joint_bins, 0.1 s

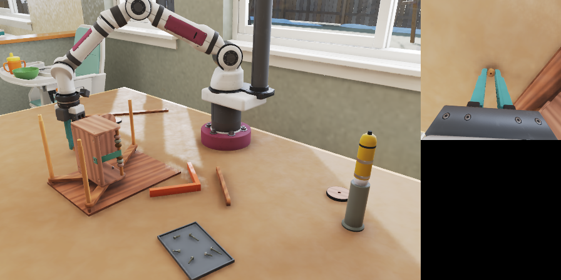R joints 34 55 78 -15 55 -68, 405 -275 787, 0 -1 -100, -34 94 -1, 18. Camera 865 758 1261, -66 -64 -40, -69 72 0

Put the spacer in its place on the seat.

125 124 124 125 139 125 0
